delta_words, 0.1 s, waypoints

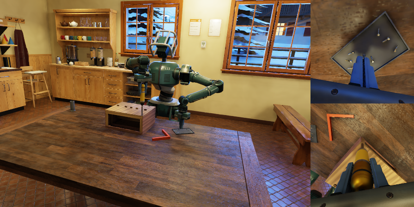R -73 290 1319, 0 100 0, -82 0 -58, 31. L 225 569 1416, 0 100 0, 78 0 -62, 2. Base. Camera 1369, 1 27 96, 100 -5 0

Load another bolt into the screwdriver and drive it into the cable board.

R left 1 down 3 tipaway 0 close 31 L down 1 cw 1 close 2 B500500500
